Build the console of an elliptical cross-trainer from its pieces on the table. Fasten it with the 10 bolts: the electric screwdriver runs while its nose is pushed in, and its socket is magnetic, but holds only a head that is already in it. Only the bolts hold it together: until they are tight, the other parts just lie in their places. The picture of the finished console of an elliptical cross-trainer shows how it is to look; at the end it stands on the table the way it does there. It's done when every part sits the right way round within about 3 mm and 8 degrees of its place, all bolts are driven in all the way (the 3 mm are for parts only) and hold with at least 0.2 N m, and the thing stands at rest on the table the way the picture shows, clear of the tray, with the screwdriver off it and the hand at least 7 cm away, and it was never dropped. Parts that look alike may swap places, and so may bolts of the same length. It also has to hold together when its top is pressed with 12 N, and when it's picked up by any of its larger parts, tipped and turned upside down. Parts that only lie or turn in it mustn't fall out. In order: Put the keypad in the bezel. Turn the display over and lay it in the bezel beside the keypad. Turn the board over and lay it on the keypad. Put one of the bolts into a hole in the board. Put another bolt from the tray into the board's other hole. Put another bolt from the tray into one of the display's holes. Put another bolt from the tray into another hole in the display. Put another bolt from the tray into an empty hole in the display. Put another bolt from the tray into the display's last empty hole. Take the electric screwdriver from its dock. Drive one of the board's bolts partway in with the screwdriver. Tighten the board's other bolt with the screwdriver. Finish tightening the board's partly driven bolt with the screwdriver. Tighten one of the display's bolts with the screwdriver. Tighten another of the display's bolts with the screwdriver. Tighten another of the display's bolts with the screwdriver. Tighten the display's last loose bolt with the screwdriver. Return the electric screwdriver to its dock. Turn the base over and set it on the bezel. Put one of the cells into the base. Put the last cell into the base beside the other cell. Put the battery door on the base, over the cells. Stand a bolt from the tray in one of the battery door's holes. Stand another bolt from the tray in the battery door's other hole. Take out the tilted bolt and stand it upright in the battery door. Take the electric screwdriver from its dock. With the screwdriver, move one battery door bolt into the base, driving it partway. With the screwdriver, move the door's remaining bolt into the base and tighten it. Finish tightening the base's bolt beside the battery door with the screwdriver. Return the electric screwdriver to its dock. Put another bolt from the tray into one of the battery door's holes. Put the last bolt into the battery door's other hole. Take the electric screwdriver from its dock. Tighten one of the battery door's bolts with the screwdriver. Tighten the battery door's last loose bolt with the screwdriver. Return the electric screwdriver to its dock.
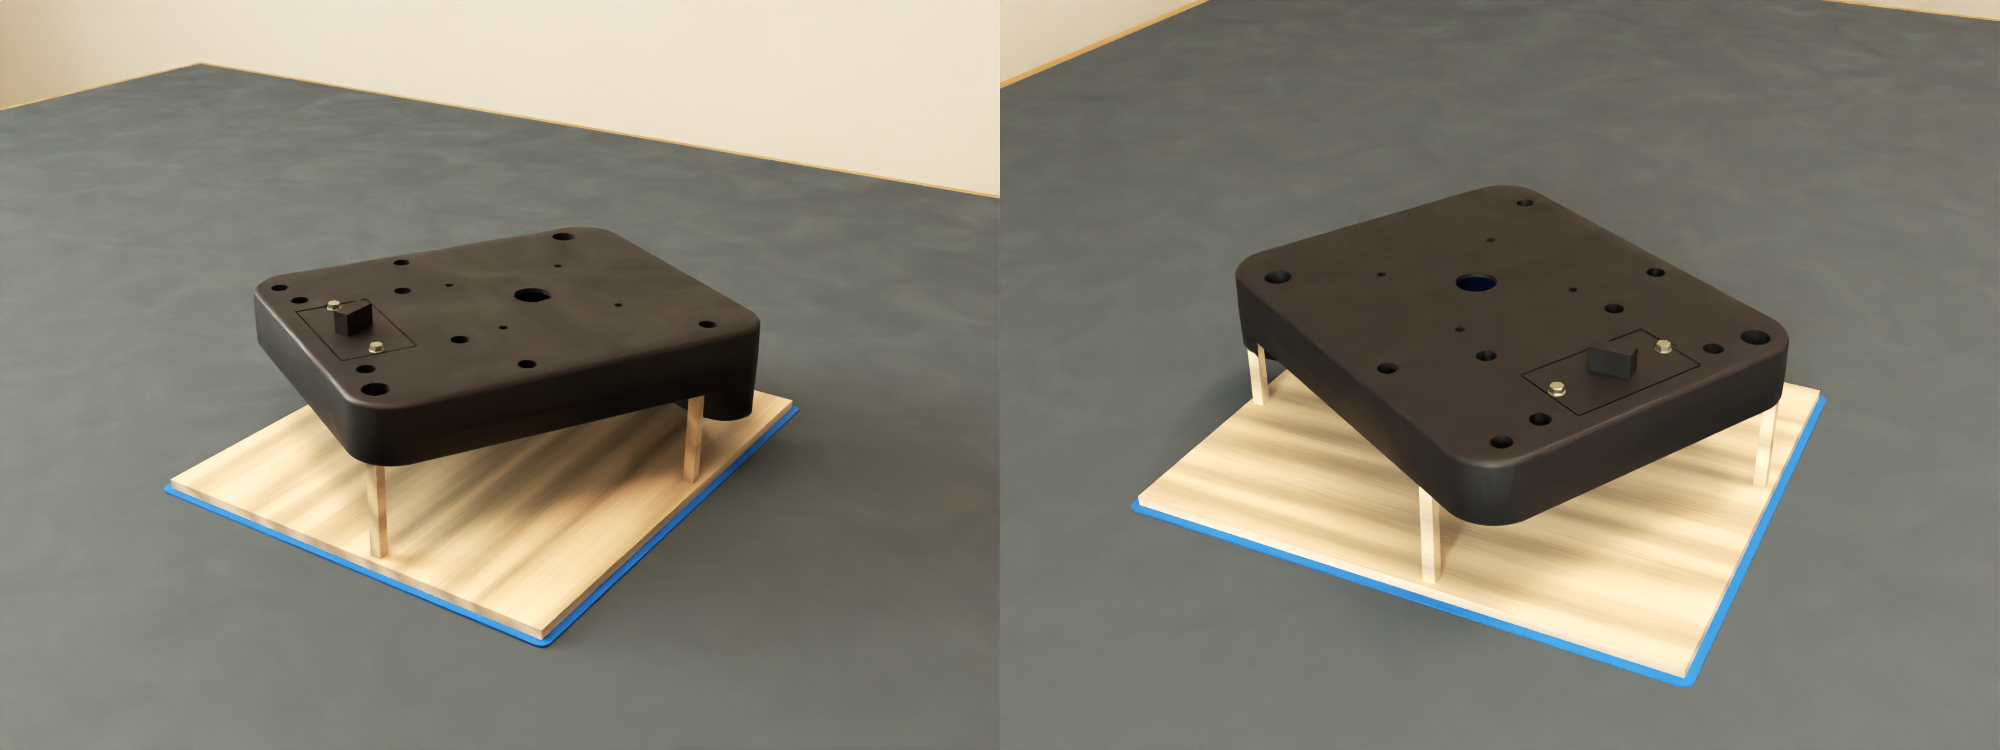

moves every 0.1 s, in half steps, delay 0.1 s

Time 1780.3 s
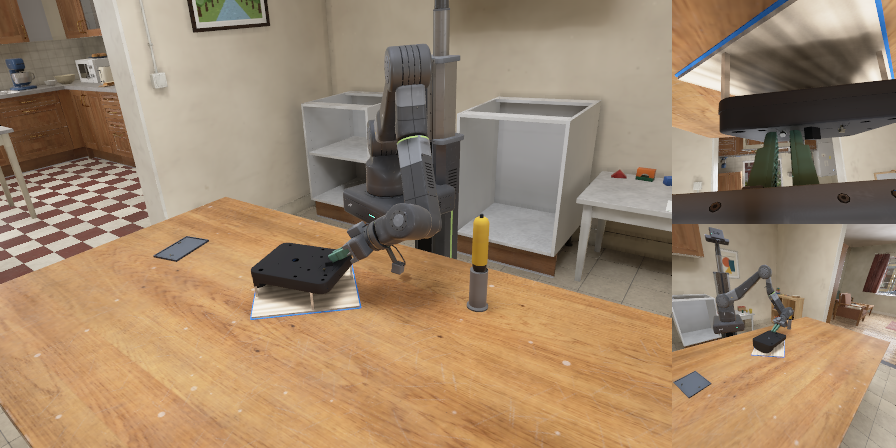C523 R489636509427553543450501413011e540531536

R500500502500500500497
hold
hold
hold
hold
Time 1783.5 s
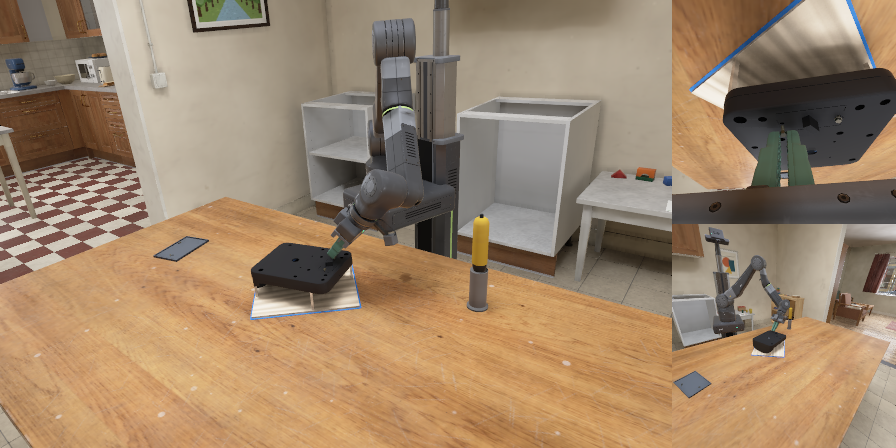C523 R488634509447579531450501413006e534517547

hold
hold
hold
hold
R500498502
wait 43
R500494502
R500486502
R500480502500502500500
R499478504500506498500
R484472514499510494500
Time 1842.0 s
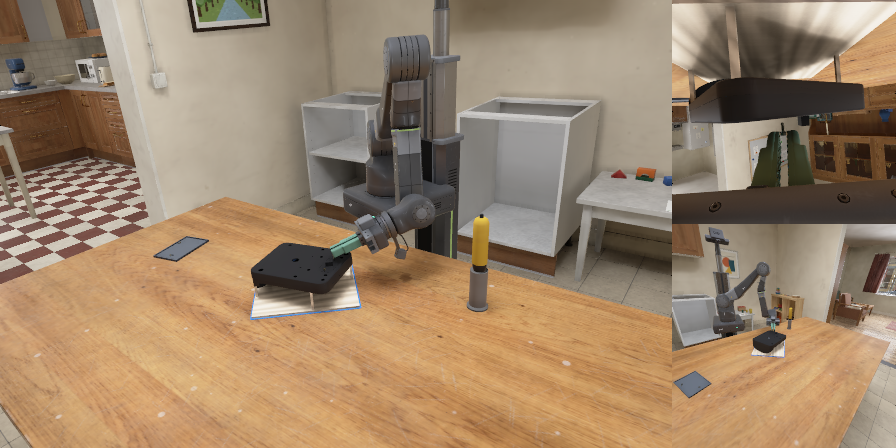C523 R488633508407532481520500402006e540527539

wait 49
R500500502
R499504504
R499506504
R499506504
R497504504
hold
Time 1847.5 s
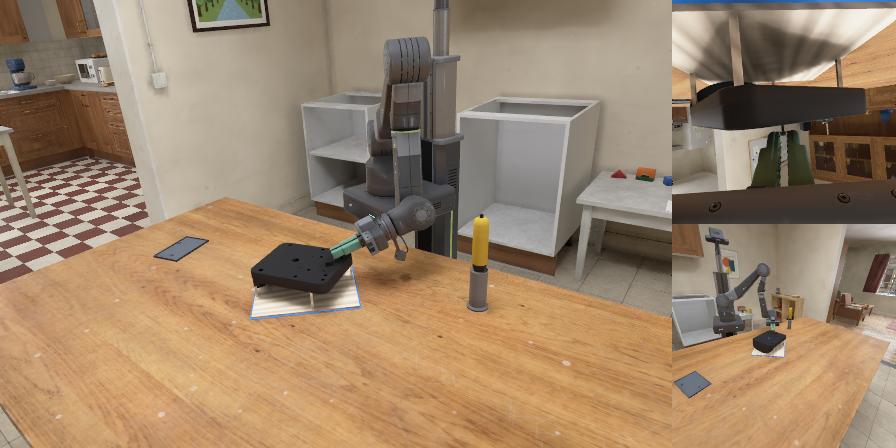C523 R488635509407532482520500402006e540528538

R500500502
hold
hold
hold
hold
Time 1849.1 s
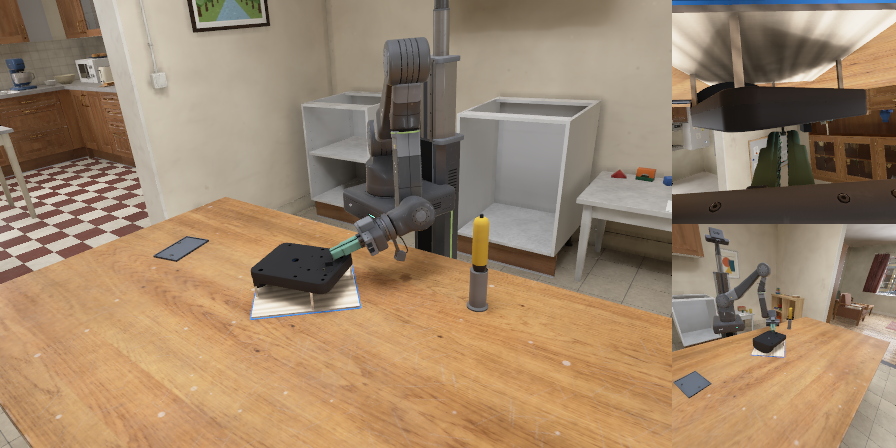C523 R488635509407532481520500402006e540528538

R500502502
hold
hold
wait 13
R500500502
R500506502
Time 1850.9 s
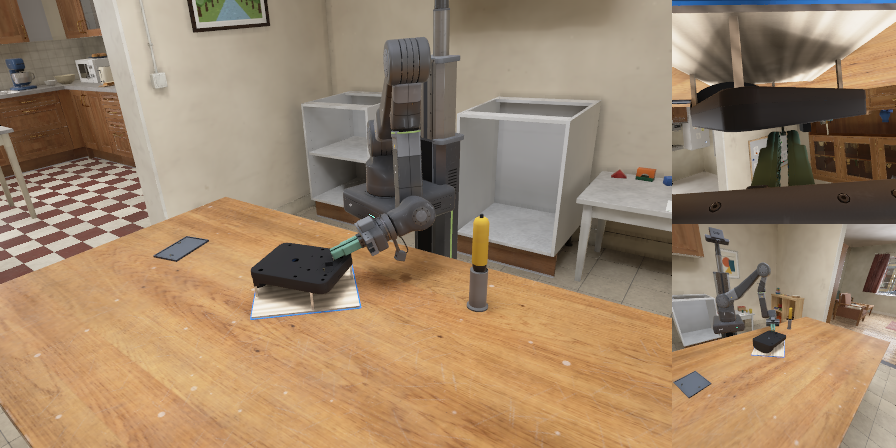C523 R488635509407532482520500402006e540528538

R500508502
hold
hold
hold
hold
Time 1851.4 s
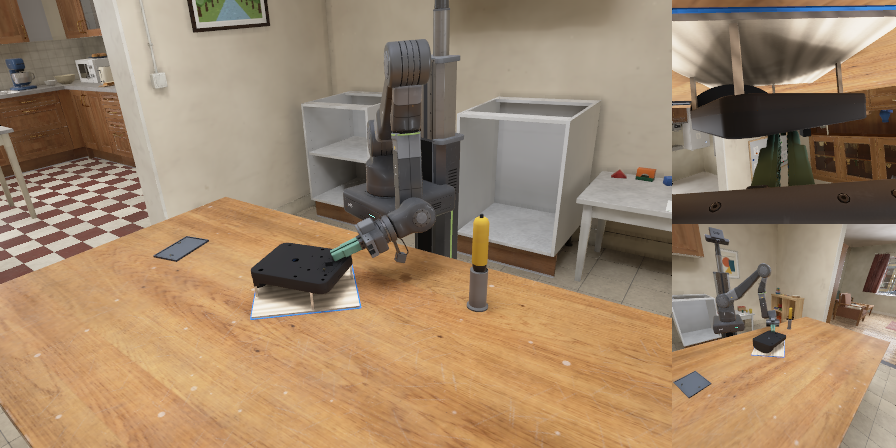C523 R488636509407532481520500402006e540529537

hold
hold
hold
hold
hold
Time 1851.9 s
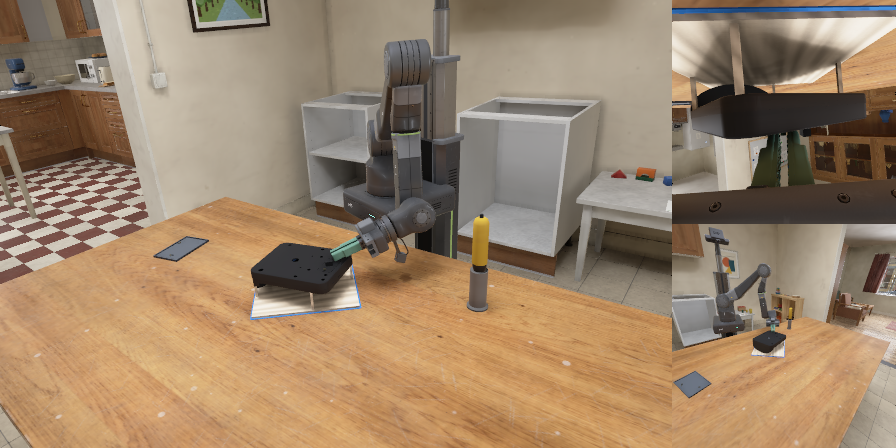C523 R488636509407532481520500402006e540529538

hold
hold
hold
hold
R498500502500500500511
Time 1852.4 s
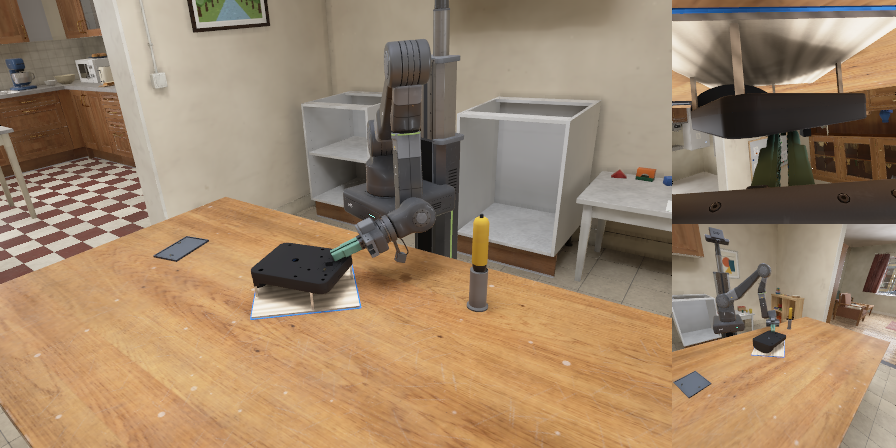C523 R488636509407532481520500402006e540529538

hold
hold
R500500502
hold
hold
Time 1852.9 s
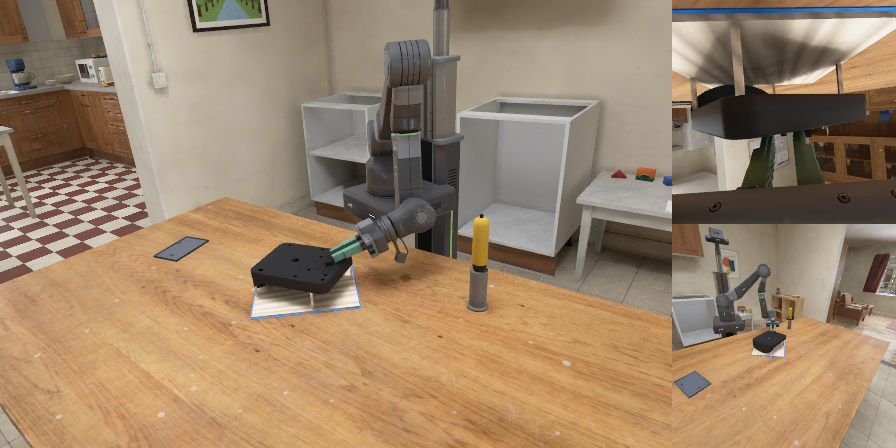C523 R488636509407532481520500402017e540529537

hold
R500496502
hold
hold
hold
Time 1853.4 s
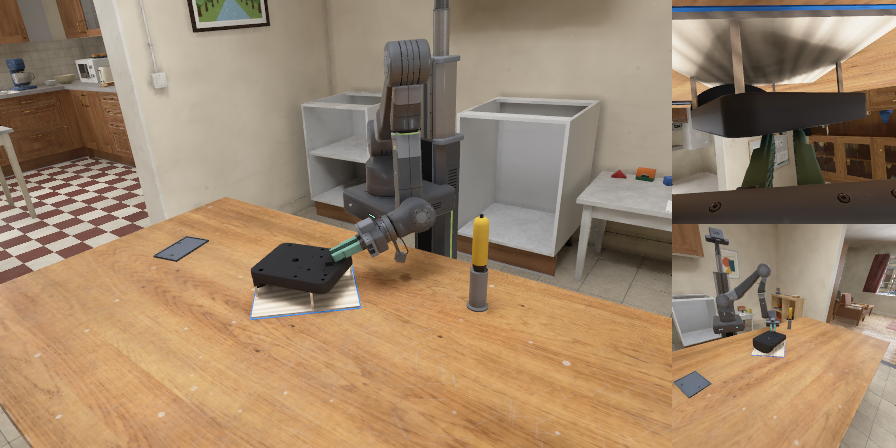C523 R488636509407532481520500402017e540529538

hold
hold
hold
hold
hold
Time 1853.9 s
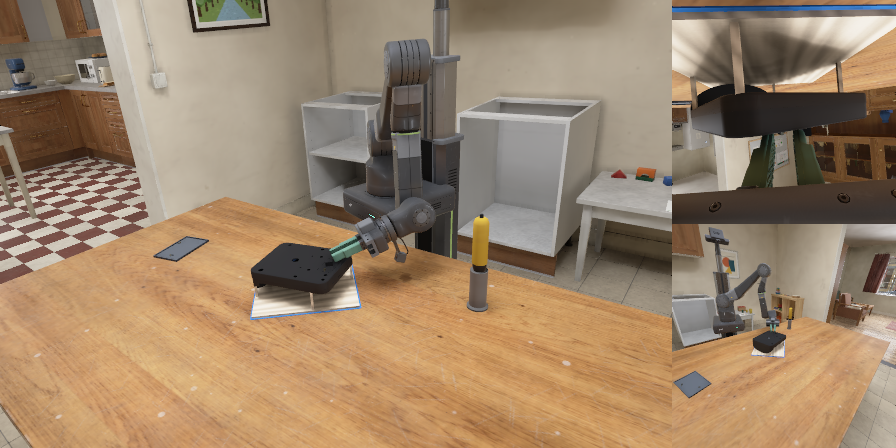C523 R488636509407532481520500402017e540529538

hold
hold
hold
hold
hold
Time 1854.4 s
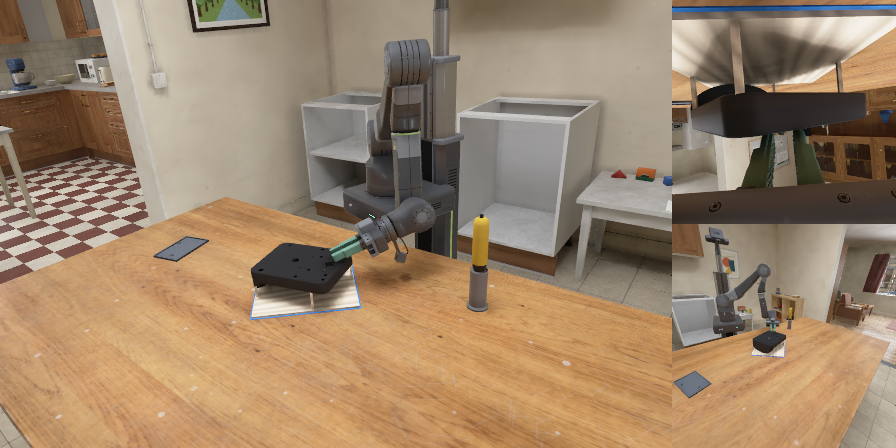C523 R488636509407532481520500402017e540529538

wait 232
R500498502
R499490504
R499482504
R499480504498502500500
R502478500492508499540
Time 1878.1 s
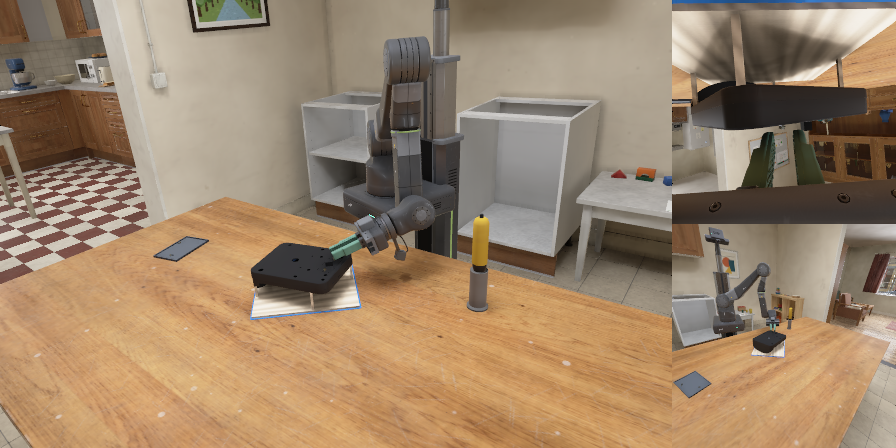C523 R488634509407532481520500402017e540527539

R507472497484516498540
R513464494479522495540
R530450490477524492540
R544436489475526492524
R547436487475526492500
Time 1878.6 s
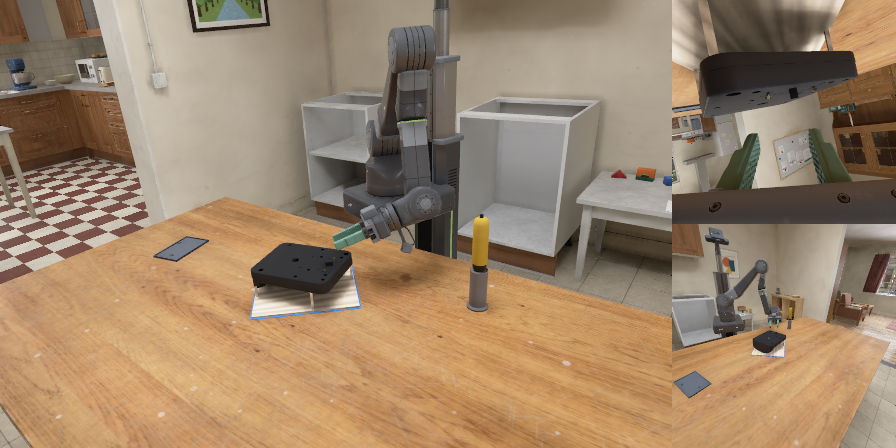C523 R492625507406534491504485401057e545521545

R540444488477526490500
R540450488477526488500
R544456489476526488500
R547462485476526486500
R549466481478526484500
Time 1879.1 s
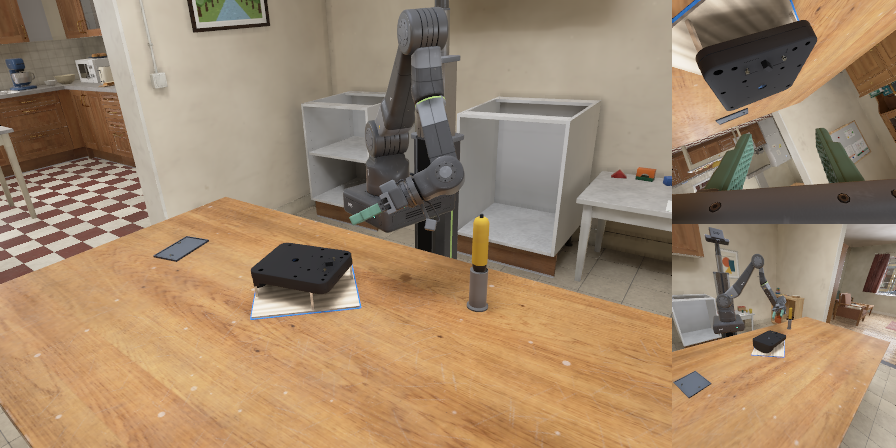C523 R505610504410543505477464410060e552512554

R554468480478524483500
R558472479478524483500
R560474477479524481500
R561476473481522479500
R558476477481522479500
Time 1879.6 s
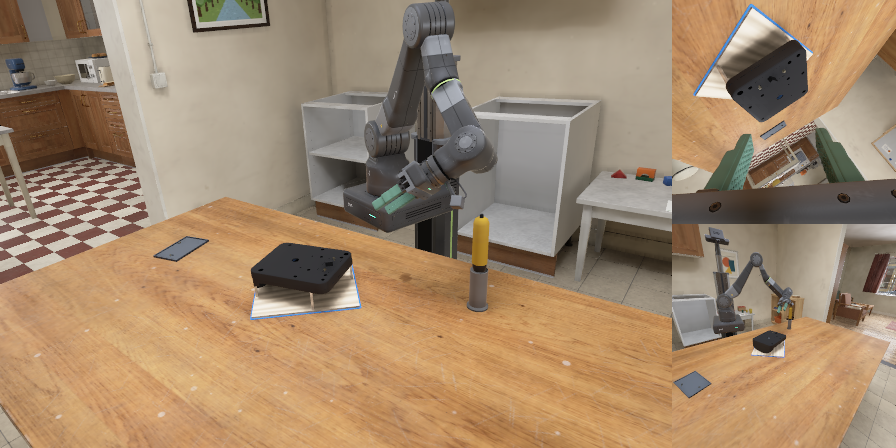C523 R521602497421560515450453427060e557510558

R560478479481522477500
R560480479482522475500
R560480479482520473500
R560478477484520473500
R564478476484518471500
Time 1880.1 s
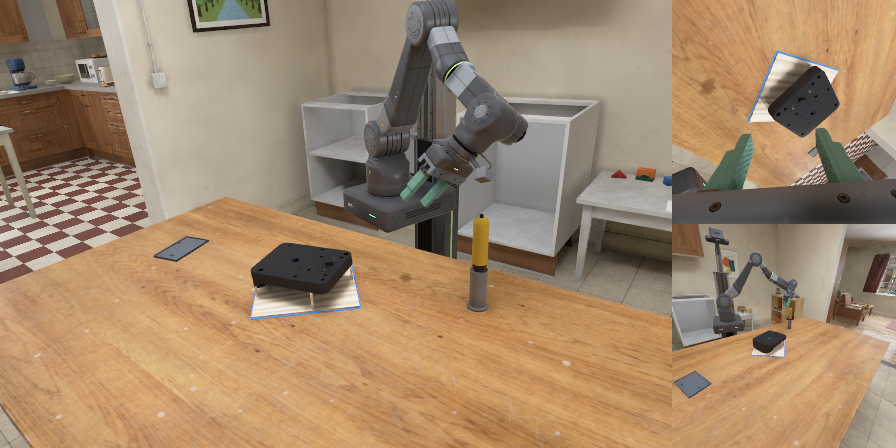C523 R538596490441579517426456449060e559508561

R569484474484518469500
R571486474486516470500
R566494478489514468500
R560500481489514468500
R549506483489512466500
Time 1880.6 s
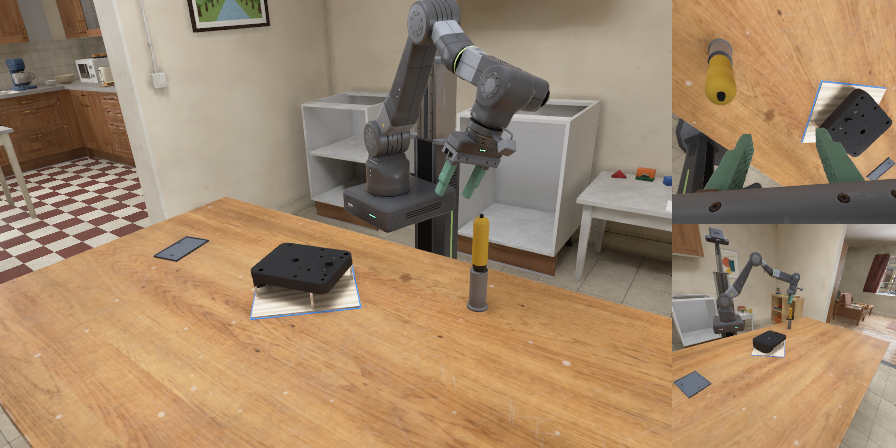C523 R557592483469594513409474467060e560508561

R543512484489510466500
R534518487490510470500
R530520488493506477500
R522514491497504483500
R513508496498502490500
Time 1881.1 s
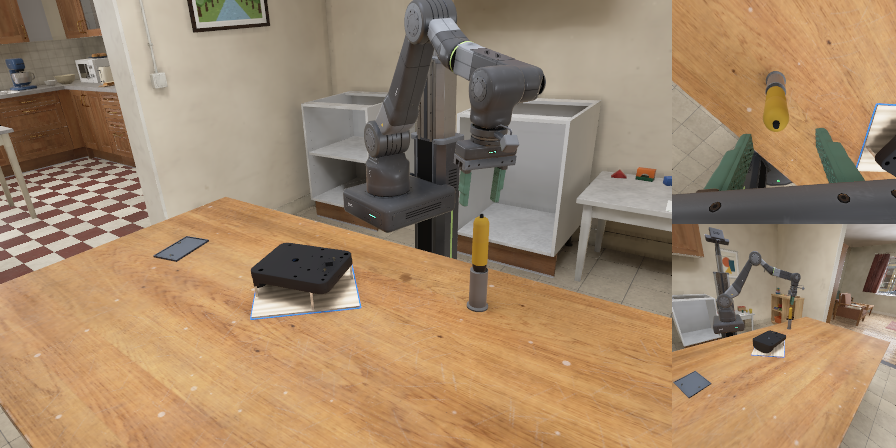C523 R569596479497600507403498477060e558508561

R504502499
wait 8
R500500502
hold
hold
hold
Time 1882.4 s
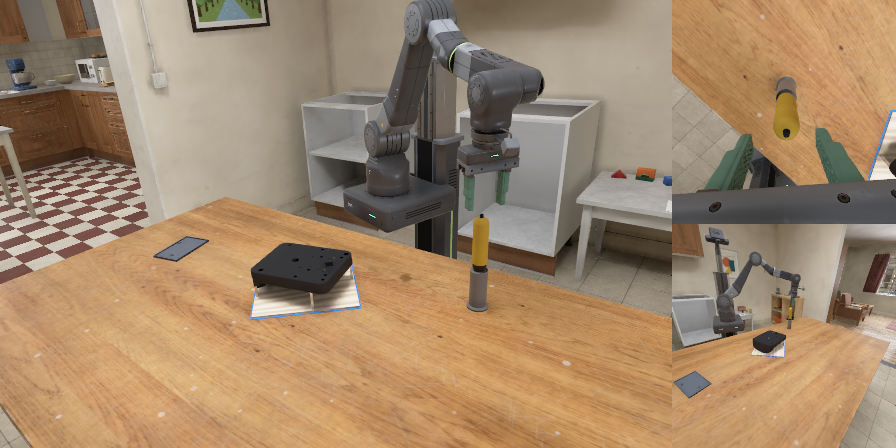C523 R571597478501600506402503478060e558508561

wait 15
R499508504498500500500
R497532508496500499500
R497556510496500499500
R495570505496500501500
R495572503494500501486
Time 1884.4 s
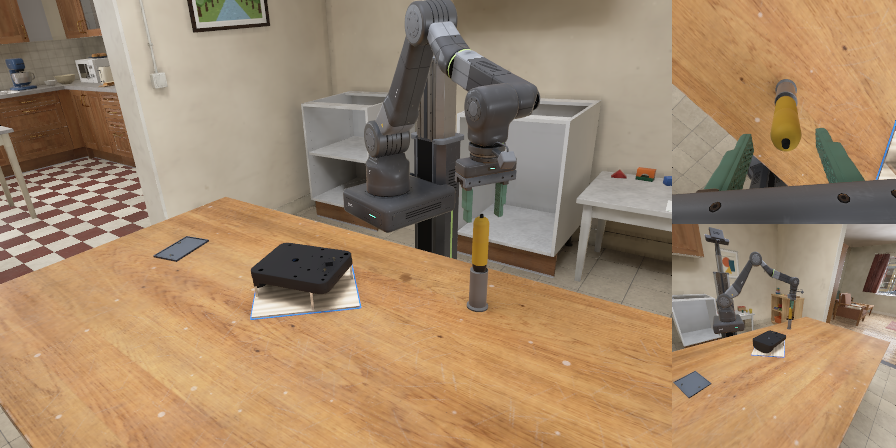C523 R571606479502600503402502478060e558509560

R498560502
R500544502
R500532502
R499518504
R499506504
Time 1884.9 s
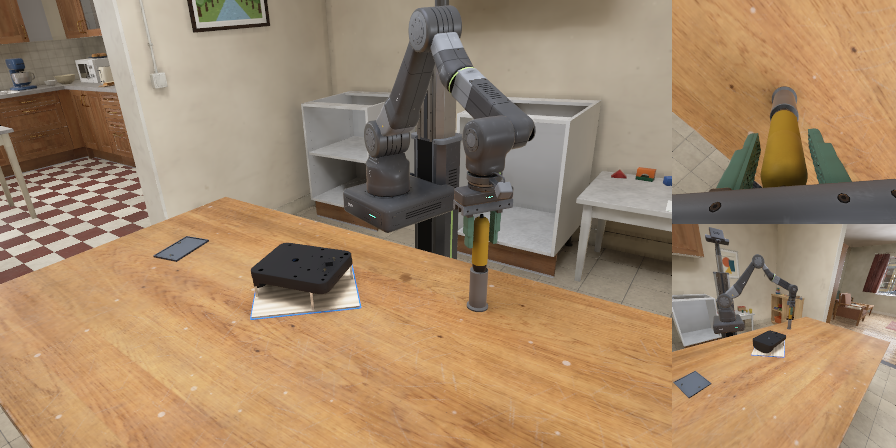C523 R570620479501600501402501478046e560512556

R500500502
R500500502498500500460
R500500502498500500460
R500498502500500500490
R500498502500500500490
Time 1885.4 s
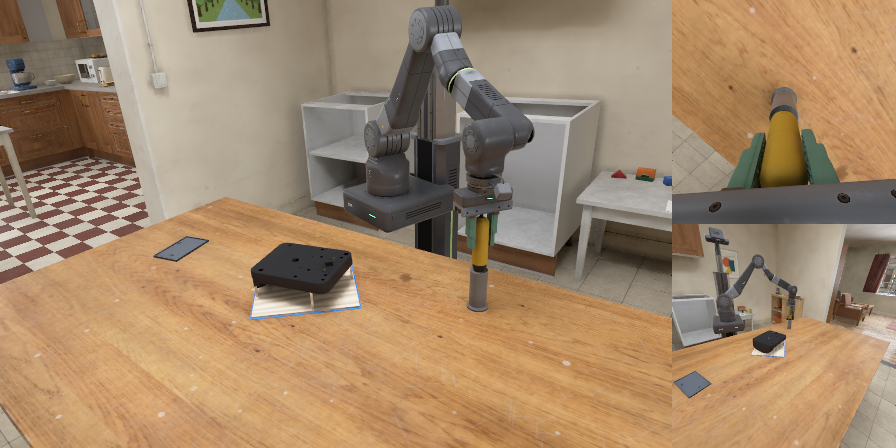C523 R570620479501600500402501478033e560512556

R500498502500500500490
hold
hold
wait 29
R500480502
R500454502
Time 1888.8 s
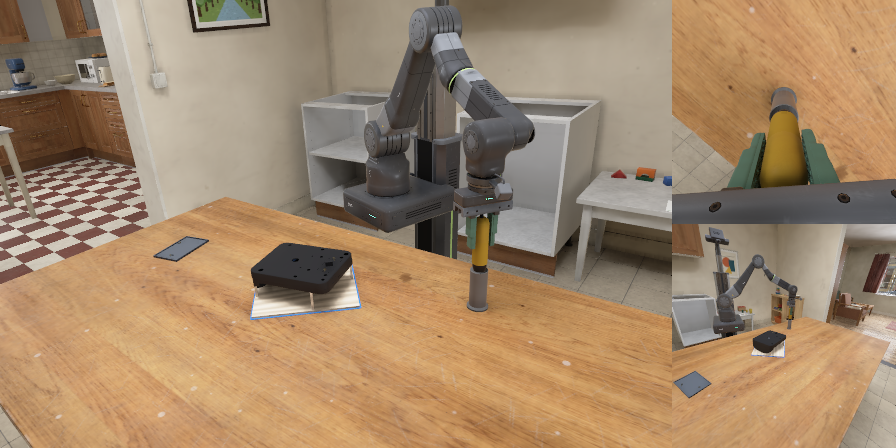C523 R570620479501600500402501478033e560512556

R500424502
R502406502
R497402504500498500500
R489410504500494500500
R462430512500490498500
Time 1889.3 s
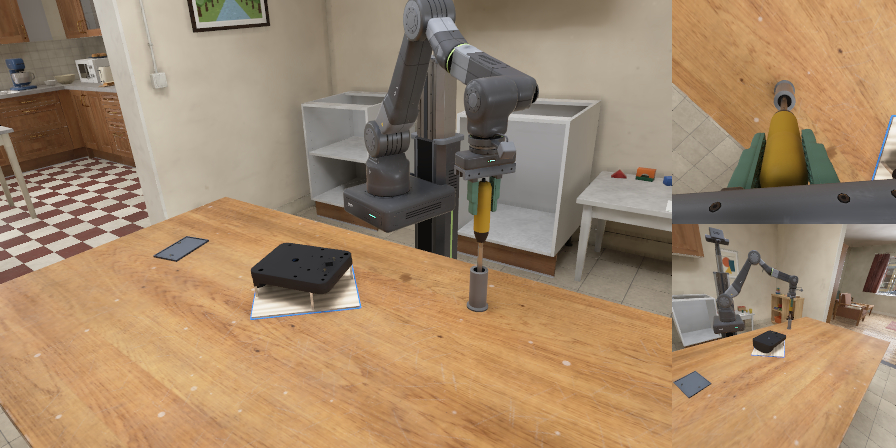C523 R570598479501600500403501477033e557506563

R432452524500486498500
R412468533500484500500
R407474536500482500500
R407480536500482500500
R406482534500484500500
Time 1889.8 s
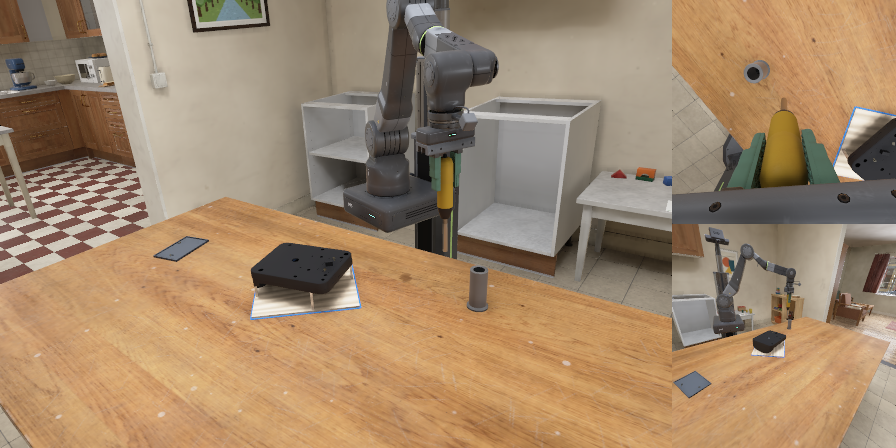C523 R549588486502600500407502463033e548499572

R406484532500486500500
R410486535500486502500
R407488536500484502500
R403488538500484500500
R403492536500484500500
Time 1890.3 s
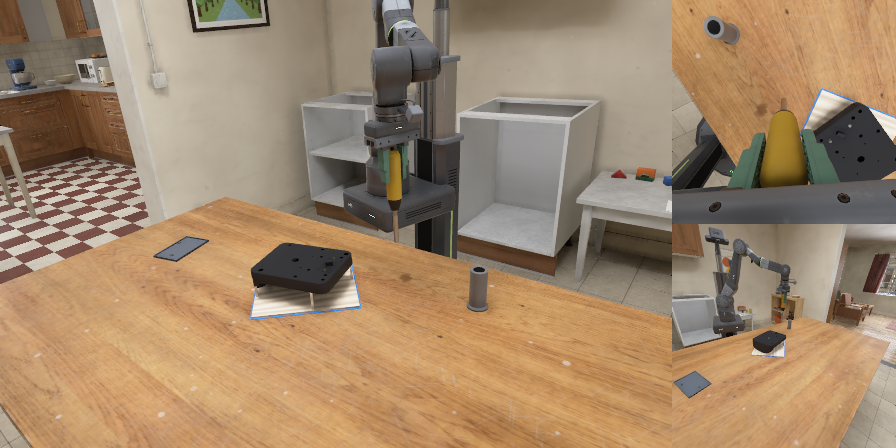C523 R523584495502600500414502449033e537494580

R406496532500486500500
R410502533500484500500
R414508535500482502500
R426516533500484502500
R442522523500488500500
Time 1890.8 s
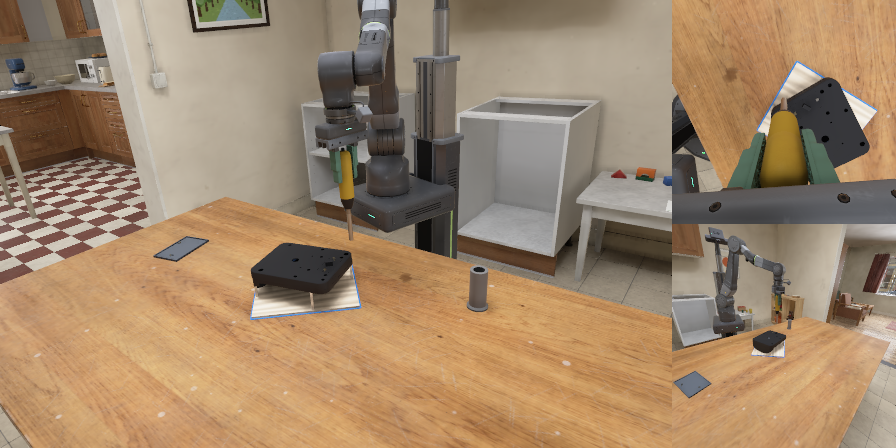C523 R498586504502600500423501436033e529492584

R465522515500492500500
R487518508
R497508506
hold
hold
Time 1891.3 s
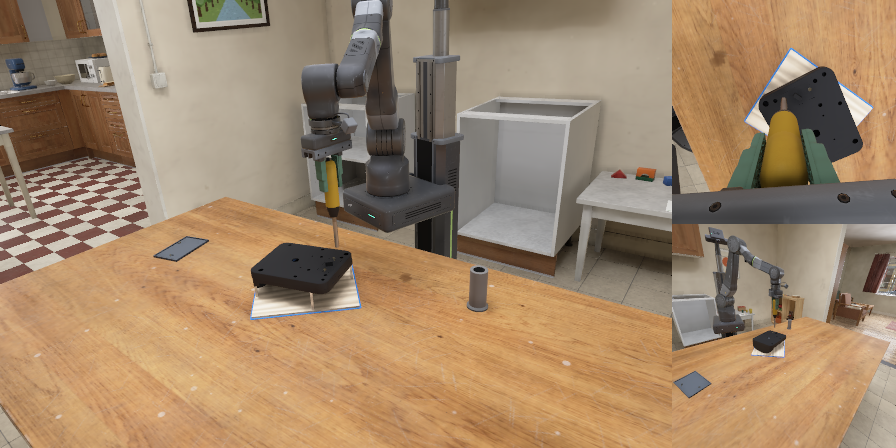C523 R491591507502600500426501432033e525493583

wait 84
R499496504498498500500
R498496510496496499500
R498496516494492499500
R495496517492490499500
R496496516492492499500
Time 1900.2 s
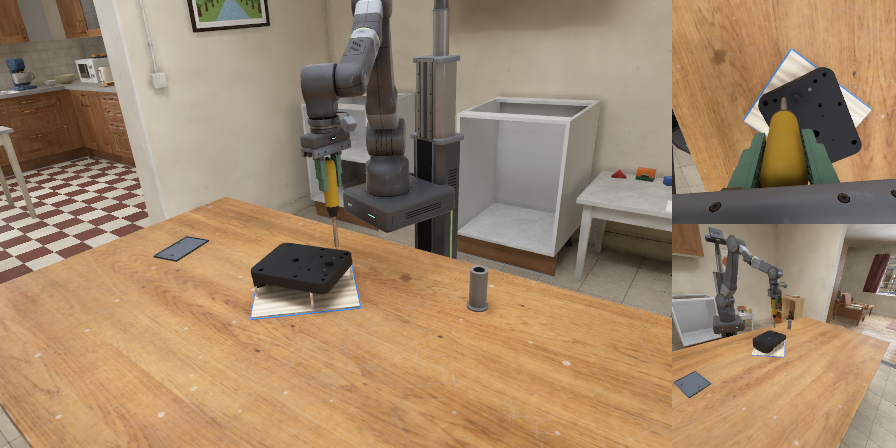C523 R491591508503600497429500430033e525492585

R496498516494492499500
R495498517494490499500
R493496517492490499500
R493494517492490499500
R495498517492490499500
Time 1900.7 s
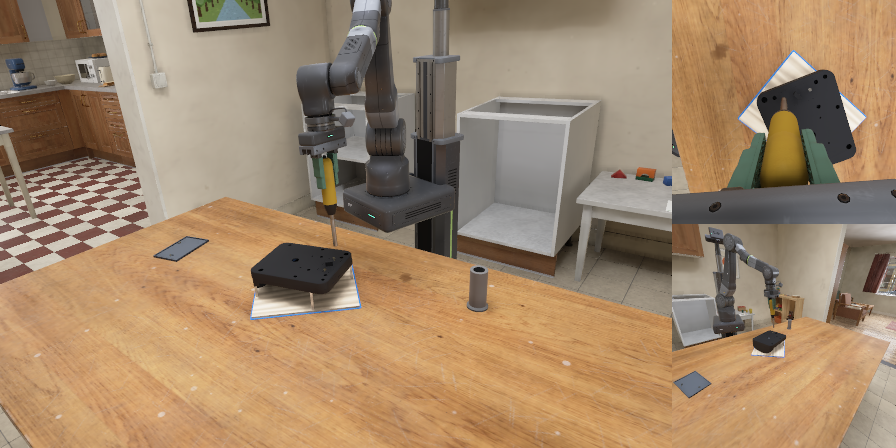C523 R489591512504599490435495424033e525490591

R494498515492492499500
R493496517494492499500
R494496515494492499500
R494498513494492497500
R497498510496494497500
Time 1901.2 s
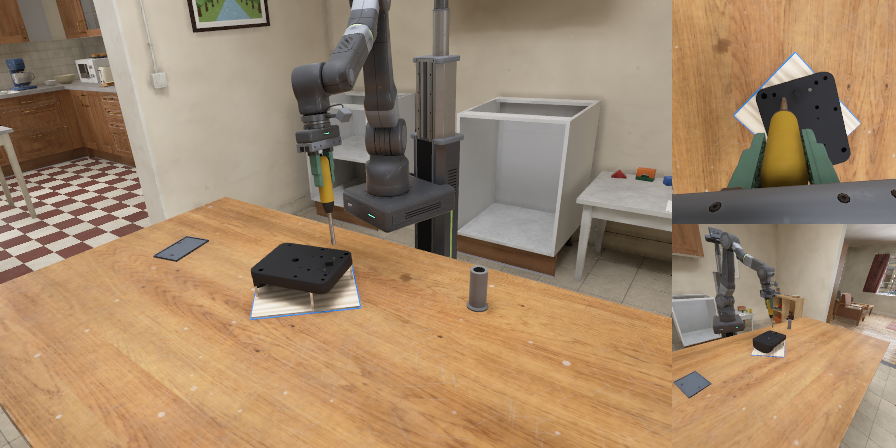C523 R487591516506599484442491419033e525489595

R499498506498498500500
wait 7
R500496502
hold
hold
hold
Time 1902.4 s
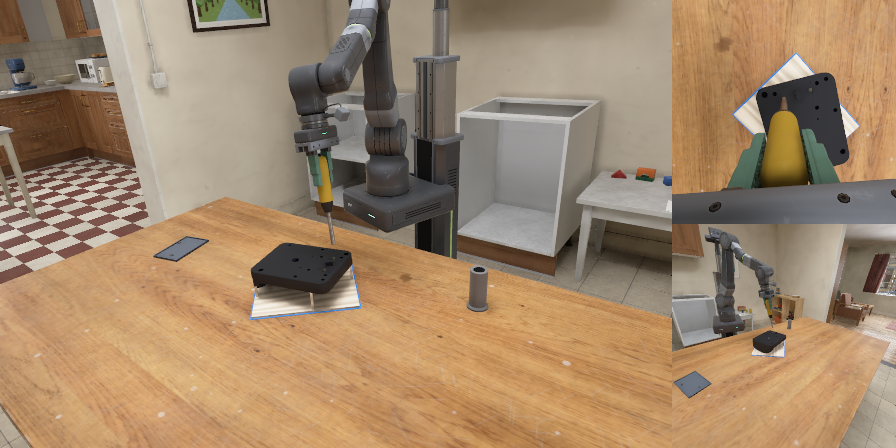C523 R487591517508598483444490418033e525489596

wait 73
R500504502
R498516500
R496522499
R496522501
R497520504
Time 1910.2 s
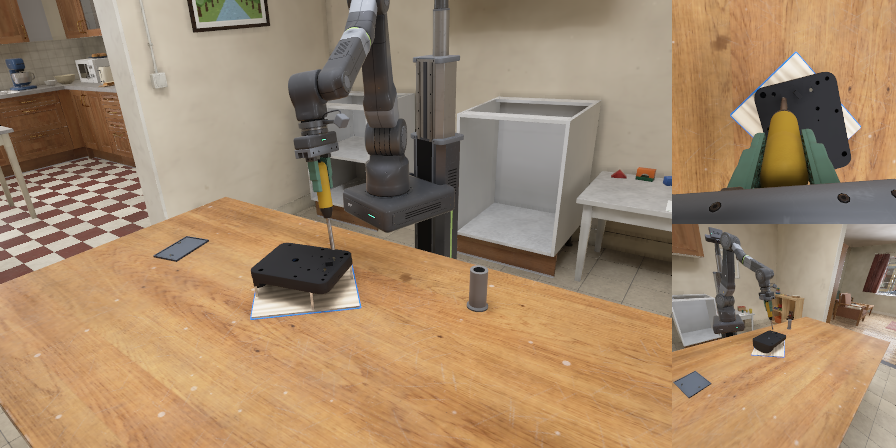C523 R486596516508598483444490418033e524489594

R497518504
R498510502
R500502502
hold
hold
hold
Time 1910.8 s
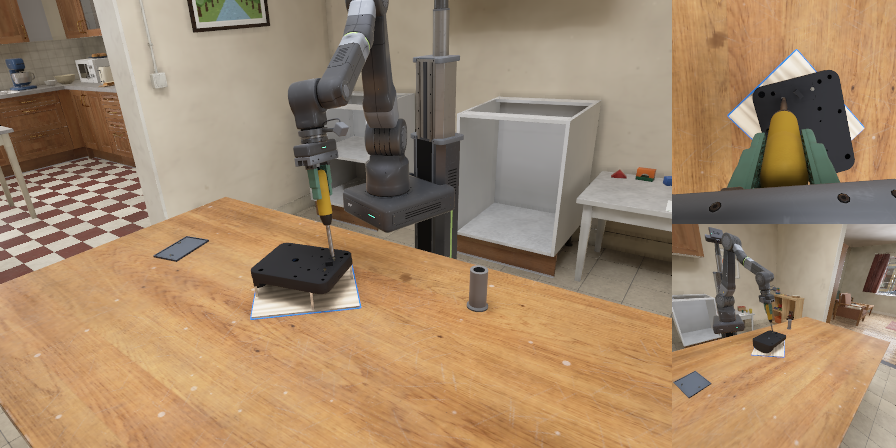C523 R486599516508598483444490418033e523490592

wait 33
R502498502
R504500501
R504502501
hold
hold
hold
hold
hold
hold
hold
hold
hold
hold
hold
hold
hold
hold
R499502504
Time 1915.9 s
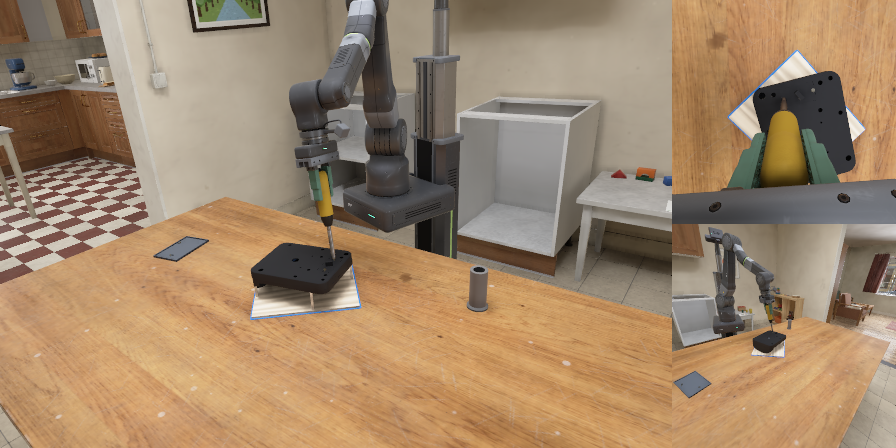C523 R486600516508598483444490418033e523490591

R499504504
R500502502
hold
hold
hold
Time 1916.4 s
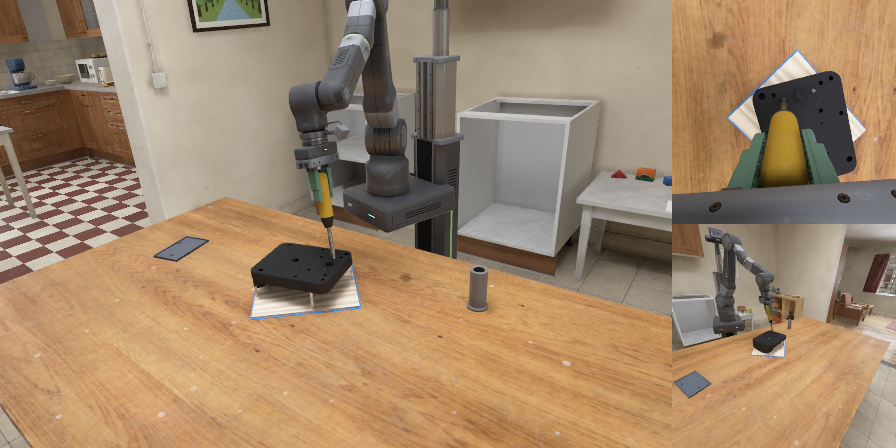C523 R486601516508598483444490418033e523490591

hold
hold
hold
hold
hold
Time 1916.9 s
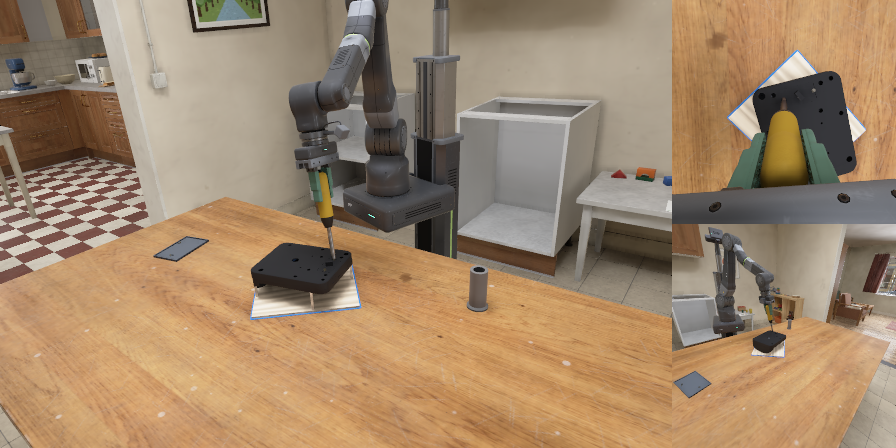C523 R486601516508598483444490418033e523490591

hold
hold
hold
hold
hold
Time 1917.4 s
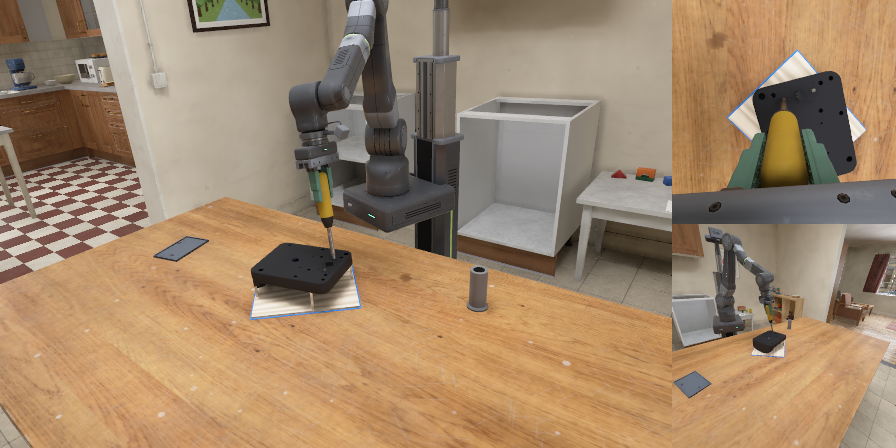C523 R486601516508598483444490418033e523490591

hold
R500488502
R500476502
R504468499504500503500
R509468493509500505500
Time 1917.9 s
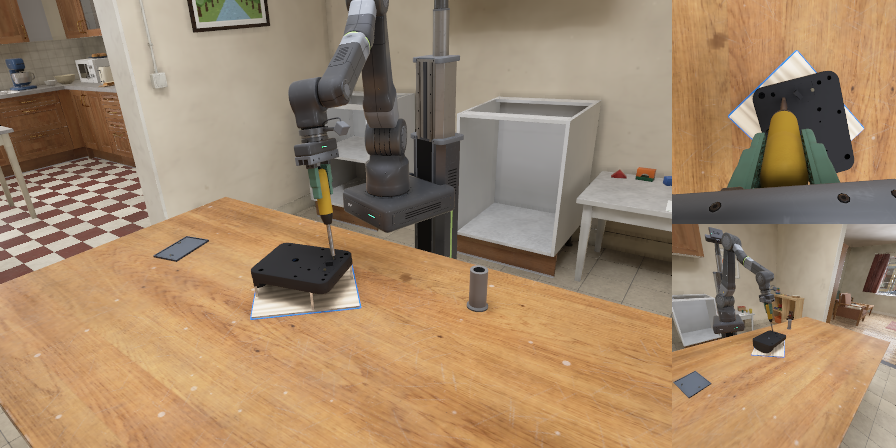C523 R486598516507598484444490418033e523490592

R515476494509500505500
R516486500508500503500
R517492505506500501500
R519494505506500501500
R519496505506500503500
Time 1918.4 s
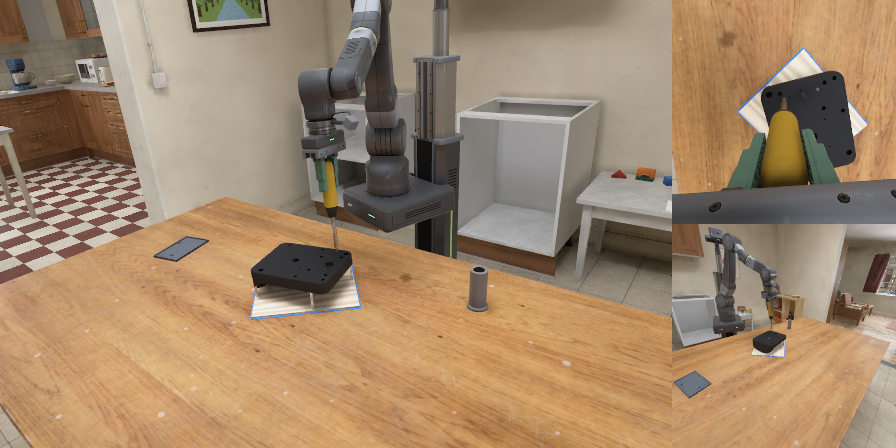C523 R490594515504600492444495417033e526490592

R519498505506500503500
R519498505508500503500
R519498505508500503500
R517496505506500503500
R516496504504500501500
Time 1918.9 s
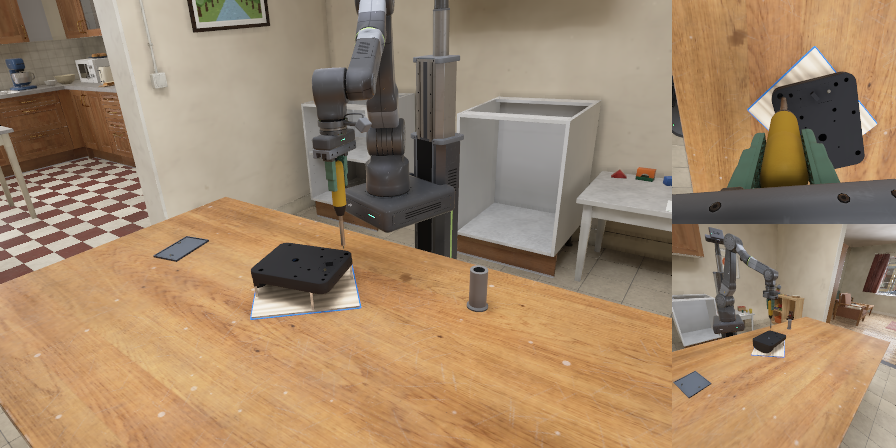C523 R496594516501600499444499417033e528490591

R510496503
hold
hold
hold
hold
hold
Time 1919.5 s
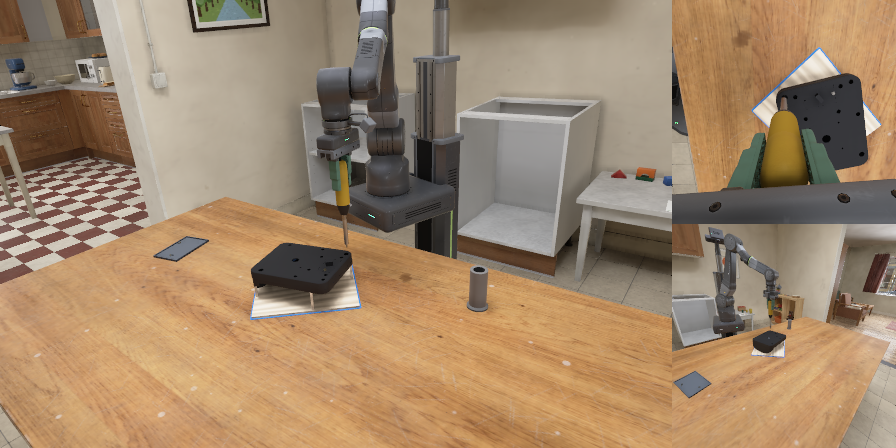C523 R497594516501600500444500417033e529490591

hold
hold
hold
hold
hold
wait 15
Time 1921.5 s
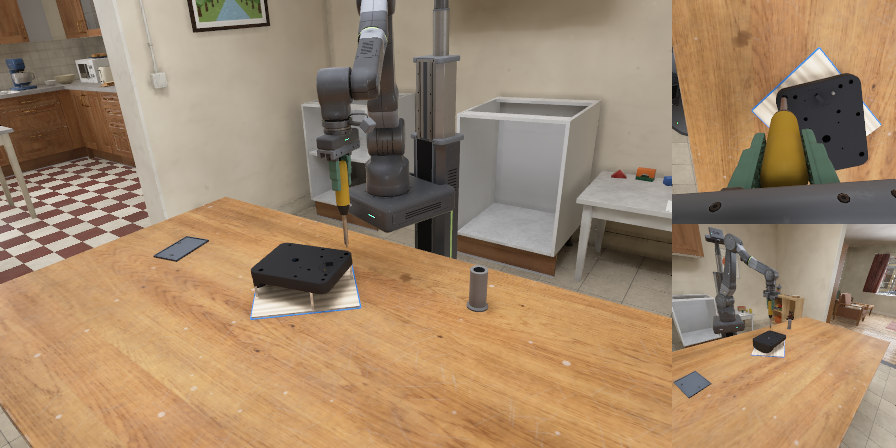C523 R497594516501600500444500417033e529490591

hold
hold
hold
hold
hold
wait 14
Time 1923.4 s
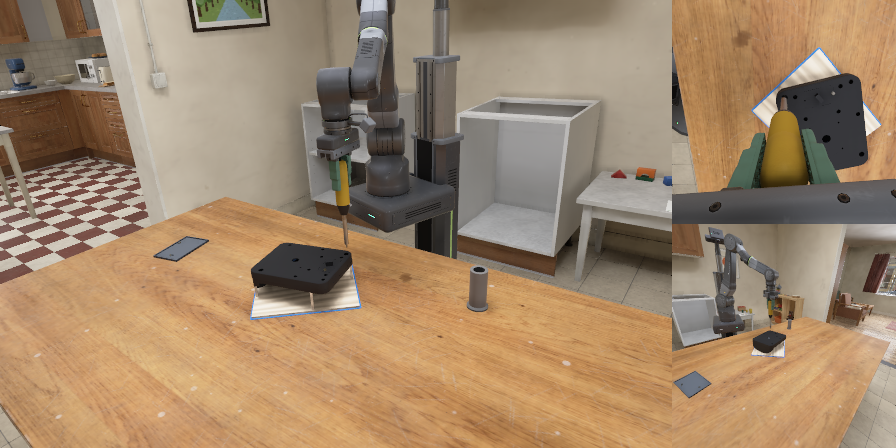C523 R497594516501600500444500417033e529490591

hold
hold
hold
hold
hold
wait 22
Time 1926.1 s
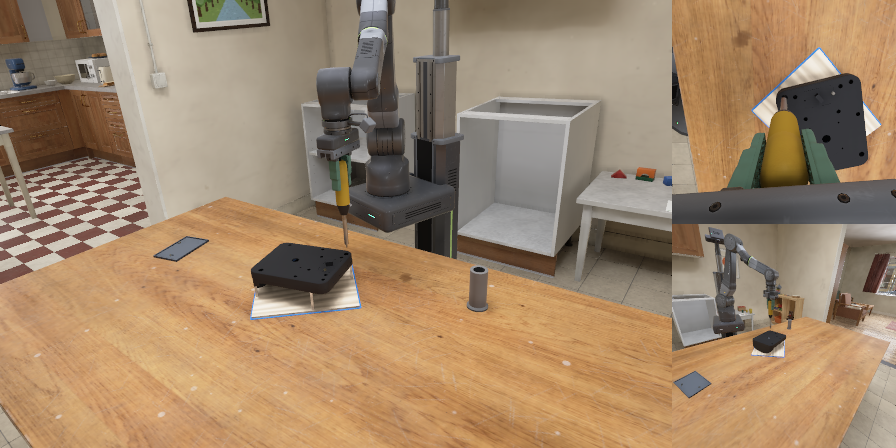C523 R497594516501600500444500417033e529490591

hold
hold
hold
hold
hold
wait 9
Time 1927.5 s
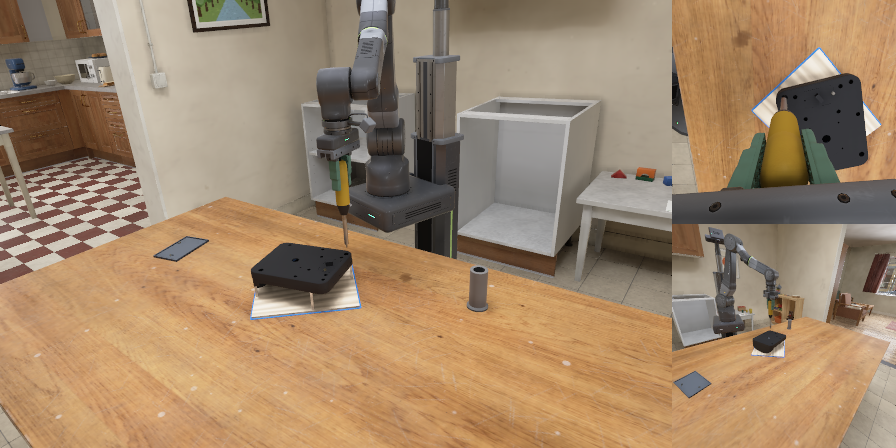C523 R497594516501600500444500417033e529490591

hold
hold
hold
hold
hold
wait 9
